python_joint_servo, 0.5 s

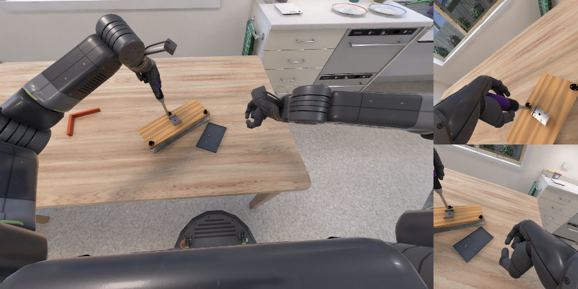R joints 100 58 -99 133 50 -62 99, 437 -129 172, 5 38 -93, 100 -8 2, 1, tips 17 35 106, 18 59 107, 7 43 74, -10 40 66, -21 39 60. L joints 84 38 -66 95 50 -91 59, 586 189 207, -2 2 -100, -99 -17 2, 32, tips 15 -23 124, 23 -71 125, 6 -71 126, -10 -40 68, -21 -39 59. Torso joints 243. Base. Head -3 53. Camera 107 -5 557, 53 -4 -85, -6 -100 0
right.servo_j([1.749, 1.018, -1.732, 2.325, 0.875, -1.078, 1.723])
right.gripper.move(0.001)
right.move_thumb(0.017, 0.035, 0.106)
right.move_index(0.018, 0.059, 0.107)
right.move_middle(0.007, 0.043, 0.074)
right.move_ring(-0.010, 0.040, 0.066)
right.move_little(-0.021, 0.039, 0.060)
left.servo_j([1.461, 0.656, -1.152, 1.666, 0.878, -1.586, 1.025])
left.gripper.move(0.032)
left.move_thumb(0.015, -0.023, 0.124)
left.move_index(0.023, -0.071, 0.125)
left.move_middle(0.006, -0.071, 0.126)
left.move_ring(-0.010, -0.040, 0.068)
left.move_little(-0.021, -0.039, 0.059)
torso.move(0.243)
base.move(0.000, 0.000, 0.000)
head.move(-0.059, 0.922)

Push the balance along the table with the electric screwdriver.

right.servo_j([1.749, 1.018, -1.731, 2.325, 0.875, -1.079, 1.724])
left.servo_j([1.488, 0.612, -1.161, 1.587, 0.910, -1.623, 0.975])
left.move_thumb(0.016, -0.023, 0.124)
left.move_index(0.023, -0.071, 0.126)
left.move_ring(-0.010, -0.040, 0.066)
